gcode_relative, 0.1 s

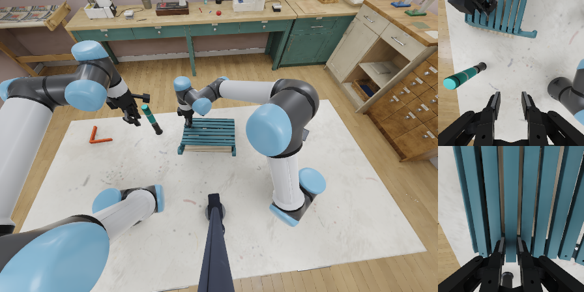R 495 100 120, 1 3 -100, -99 14 0, 18. L 379 301 330, 0 0 -100, -100 -10 0, 36. Camera -94 -7 847, 49 -6 -87, -11 -99 0

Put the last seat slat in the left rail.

T1 G91 G1 X0.0 Y0.0 Z-0.8 A0.2 B0.0 C-0.5 S33.5
